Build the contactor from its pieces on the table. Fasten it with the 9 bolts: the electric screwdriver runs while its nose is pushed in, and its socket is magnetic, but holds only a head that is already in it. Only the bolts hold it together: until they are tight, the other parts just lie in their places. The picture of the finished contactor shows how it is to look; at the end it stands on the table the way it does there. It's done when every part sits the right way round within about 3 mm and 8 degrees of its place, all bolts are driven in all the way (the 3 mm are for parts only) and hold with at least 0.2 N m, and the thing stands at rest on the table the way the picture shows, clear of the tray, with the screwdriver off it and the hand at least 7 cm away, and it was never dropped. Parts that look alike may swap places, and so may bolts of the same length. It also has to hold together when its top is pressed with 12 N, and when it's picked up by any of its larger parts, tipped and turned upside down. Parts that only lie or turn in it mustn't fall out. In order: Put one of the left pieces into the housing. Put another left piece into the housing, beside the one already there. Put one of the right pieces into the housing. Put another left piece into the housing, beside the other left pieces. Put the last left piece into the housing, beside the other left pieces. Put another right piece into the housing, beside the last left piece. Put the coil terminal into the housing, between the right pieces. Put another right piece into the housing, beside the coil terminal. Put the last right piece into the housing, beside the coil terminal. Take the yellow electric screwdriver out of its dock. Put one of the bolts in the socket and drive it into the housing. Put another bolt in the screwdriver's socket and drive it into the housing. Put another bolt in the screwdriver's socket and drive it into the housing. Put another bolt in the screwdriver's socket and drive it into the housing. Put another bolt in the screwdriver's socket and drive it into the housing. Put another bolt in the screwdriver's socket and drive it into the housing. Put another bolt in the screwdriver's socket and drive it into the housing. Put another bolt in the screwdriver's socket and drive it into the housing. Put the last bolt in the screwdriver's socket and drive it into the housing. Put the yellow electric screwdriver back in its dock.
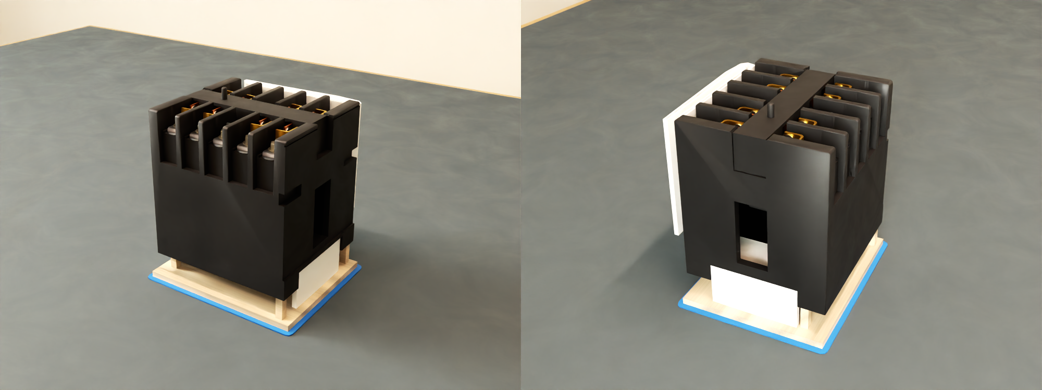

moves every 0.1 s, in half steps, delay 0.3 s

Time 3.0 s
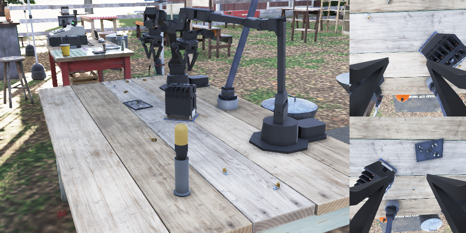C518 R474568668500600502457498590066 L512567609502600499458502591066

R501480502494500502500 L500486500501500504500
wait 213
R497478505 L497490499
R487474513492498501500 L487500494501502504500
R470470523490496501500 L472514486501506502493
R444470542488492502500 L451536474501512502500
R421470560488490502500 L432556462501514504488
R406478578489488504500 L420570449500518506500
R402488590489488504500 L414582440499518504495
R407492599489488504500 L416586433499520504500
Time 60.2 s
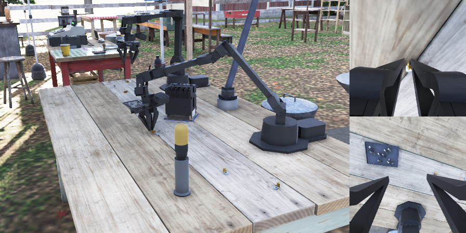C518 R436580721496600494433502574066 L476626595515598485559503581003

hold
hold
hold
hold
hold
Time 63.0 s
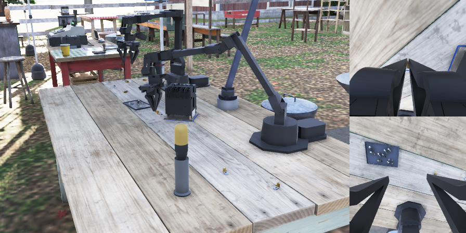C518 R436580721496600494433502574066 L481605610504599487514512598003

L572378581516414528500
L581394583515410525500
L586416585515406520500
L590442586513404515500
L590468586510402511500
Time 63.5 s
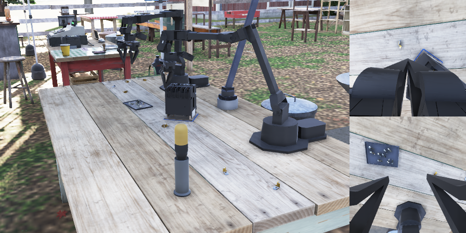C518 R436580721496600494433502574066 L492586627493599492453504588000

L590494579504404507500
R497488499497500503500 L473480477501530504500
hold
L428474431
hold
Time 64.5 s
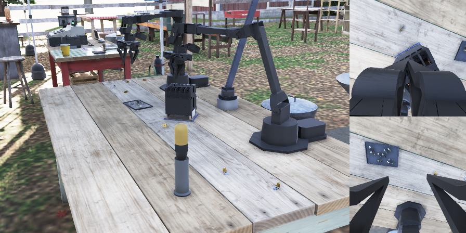C518 R436580721496600494433502574066 L499583633492599492429500570000

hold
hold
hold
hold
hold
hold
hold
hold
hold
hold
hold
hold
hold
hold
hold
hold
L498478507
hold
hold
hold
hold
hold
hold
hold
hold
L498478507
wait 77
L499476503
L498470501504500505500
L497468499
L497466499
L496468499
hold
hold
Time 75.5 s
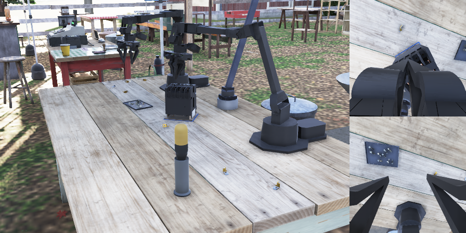C518 R436580721496600494433502574066 L500582633493599492429500570000

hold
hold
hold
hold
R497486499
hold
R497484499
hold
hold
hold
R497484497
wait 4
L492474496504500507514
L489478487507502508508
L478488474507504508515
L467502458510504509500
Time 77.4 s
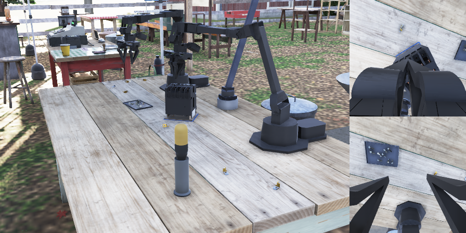C518 R436580721497600494433502574066 L500582633493599492429500570000

L459524446509504508523
L452552440508504504500
L452576438506504500514
L456594439503504497500
L465606440502504493500
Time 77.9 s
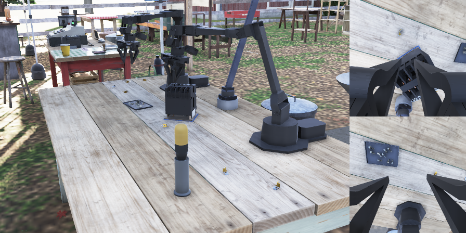C518 R436580721497600494433502574066 L495587628491599495431498572031

L472604442500504494500
L479588450500502494500
L484566459501502496500
L489540472501502497504
L492518484
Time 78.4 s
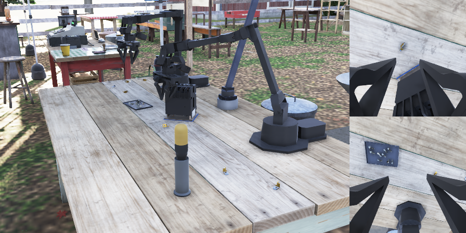C518 R436580721497600494433502574066 L488607616495600496433499574041

L496504493503500501500
hold
hold
hold
L497492499501500502503
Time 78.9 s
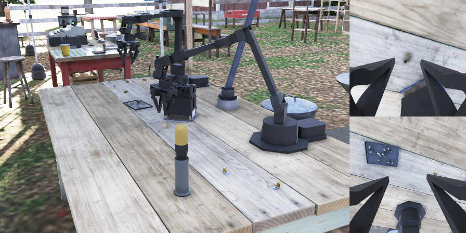C518 R436580721497600494433502574066 L486615612497600496434501575045

hold
L497492499501500502497
hold
hold
hold
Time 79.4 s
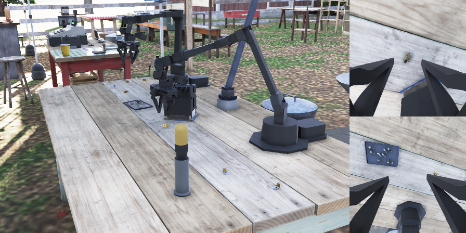C518 R436580721497600494433502574066 L486615612497600496434501575048

L497492499501500502504
hold
hold
hold
hold
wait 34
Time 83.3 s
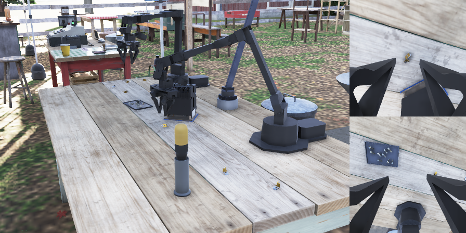C518 R436580721497600494433502574066 L487615612498600496434502575042

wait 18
L496488499
hold
hold
hold
hold
L496488499501498504500
L494482500506486506500
L494476500511470507500
L494482502521442506500
L498492501526416502500
L501506502528398497500
L504520501529392492500
L505520503524408490500
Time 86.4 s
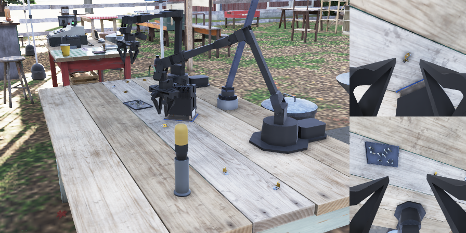C518 R436580721497600494433502574066 L487616612498600500421498561042

L503518501518430492500
L500508500511456494500
hold
L498498501
hold
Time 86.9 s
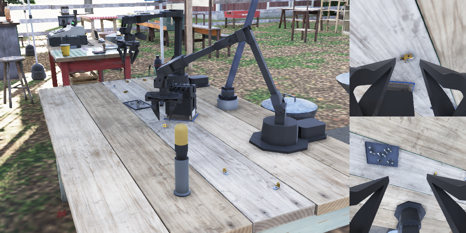C518 R436580721497600494433502574066 L488622612500599515400500502042

hold
hold
hold
hold
hold
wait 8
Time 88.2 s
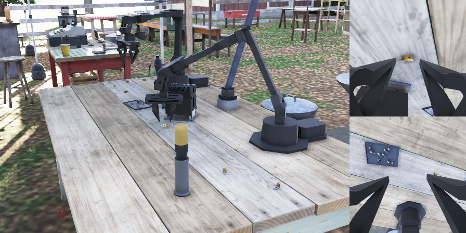C518 R436580721496600494433502574066 L488623613501599516400501497042

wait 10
L496494499
L494496502503500503500
L495502504
L496508506
L497512505503500501500
L497514505504502501500
L497512505
L497508505
hold
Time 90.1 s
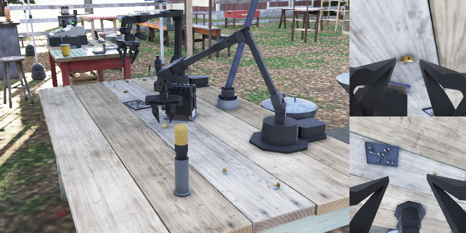C518 R436580721496600494433502574066 L488625613500599517400501496042

hold
hold
hold
hold
hold
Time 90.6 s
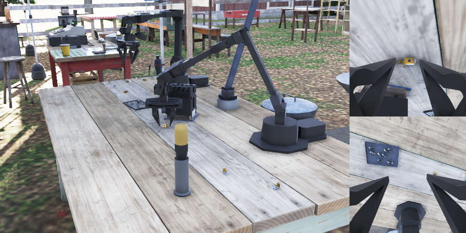C518 R436580721496600494433502574066 L488628614501598518400502497042

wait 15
L496492501501500502487
hold
L496490499
hold
hold
hold
L494490500
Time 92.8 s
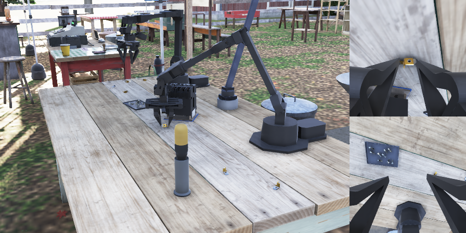C518 R436580721496600494433502574066 L488628614501598518400502497029

hold
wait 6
L494490500501500504503
hold
L492484501501500504504
L488470502503500508500
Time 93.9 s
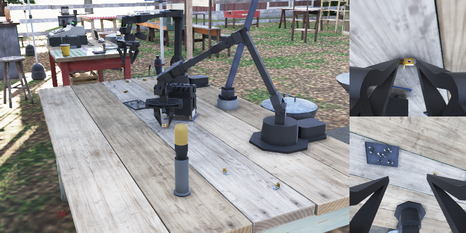C518 R436580721496600494433502574066 L488628614501598518400502497029

L484456503503498509500
L484448503
L484440503
L482438504
L482442504503500509504
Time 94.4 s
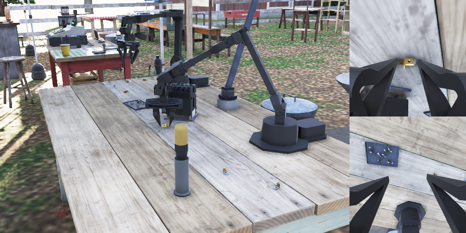C518 R436580721496600494433502574066 L488627614501598518400502497036

hold
hold
L482458504504498511497
hold
hold
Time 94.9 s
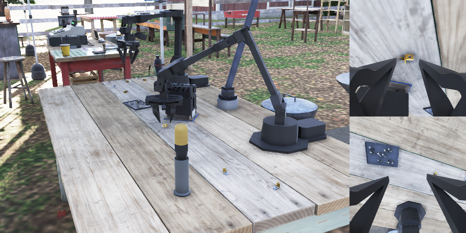C518 R436580721496600494433502574066 L489624614502598518400502497040

hold
hold
hold
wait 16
L484464503501502510504
L484458503500514513500
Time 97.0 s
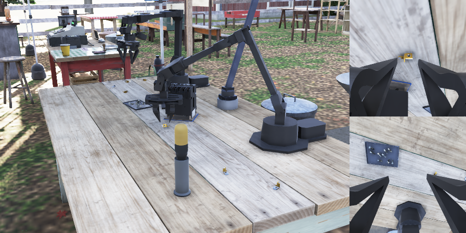C518 R436580721496600494433502574066 L488624614501598518400501497037

L484450503497532516500
L483436506490560520500
L481428506482586523500
L481432506475602521500
L482442504472606518504
L482450502475590515500
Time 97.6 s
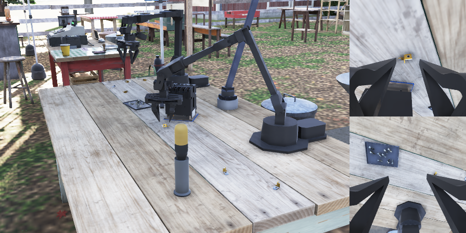C518 R436580721496600494433502574066 L488622613501599514401498517041

L484458501480568511500
L484466503490540508500
hold
hold
L489482506
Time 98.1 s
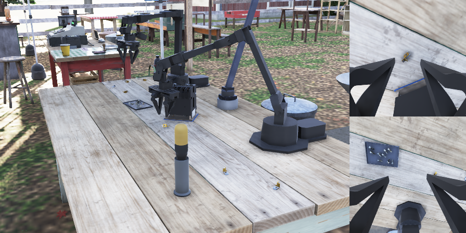C518 R436580721496600494433502574066 L487616612498600498430500571045

L489482506500502506503
hold
hold
L492482507502502506494
hold
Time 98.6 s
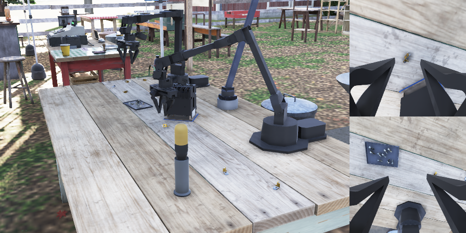C518 R436580721496600494433502574066 L486615612498600496433501575048

hold
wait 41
L492482507502500506500
L493480504506488506500
L494478502513470506500
L499486503520440504500
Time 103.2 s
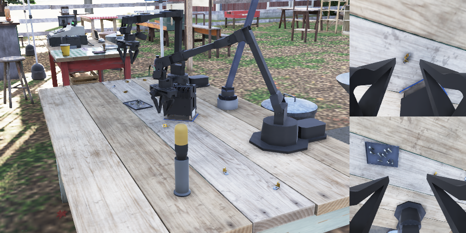C518 R436580721496600494433502574066 L486615612498600496433501575042

L499494498525414500500
L501500497528396497500
L502506499530392494500
L504512501525406494500
L504516501518428492500
